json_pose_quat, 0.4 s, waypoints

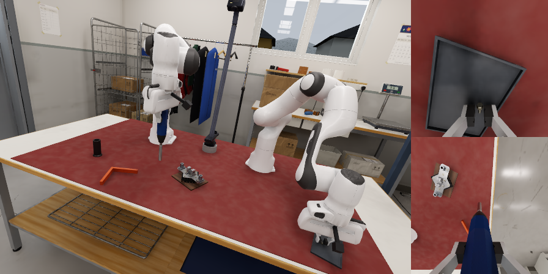R 617 -47 363, 0 0 -100, 100 0 0, 34. L 569 619 19, 0 0 -100, 5 -100 0, 12. Camera 1262 304 576, -90 -25 -35, -31 94 13
{"right": {"position": [0.617, -0.047, 0.363], "rotation": [0.001, -0.707, -0.707, -0.003], "gripper": 0.034}, "left": {"position": [0.569, 0.619, 0.019], "rotation": [0.002, 1.000, 0.026, -0.002], "gripper": 0.012}}

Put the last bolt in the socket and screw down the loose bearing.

{"right": {"position": [0.617, -0.047, 0.364], "gripper": 0.024}, "left": {"position": [0.560, 0.620, 0.017], "rotation": [0.002, 1.000, -0.010, -0.002]}}
